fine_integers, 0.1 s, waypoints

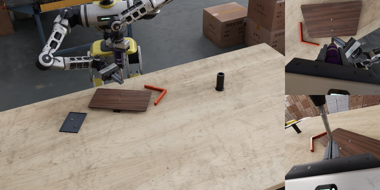R 343 34 77, 75 63 -23, 64 -77 0, 2. L 353 42 209, 0 0 -100, -53 -85 0, 33. Base. Camera 1942 86 1139, -81 3 -59, 9 99 -7
34277,3354,7739,-20423,-7400,-16214,178,35313,4206,20946,30175,-8741,-82,3336,0,0,0

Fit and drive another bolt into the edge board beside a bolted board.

34327,3455,8187,-20418,-7404,-16223,0,35303,4185,21004,30132,-8948,-66,1531,-1,4,2
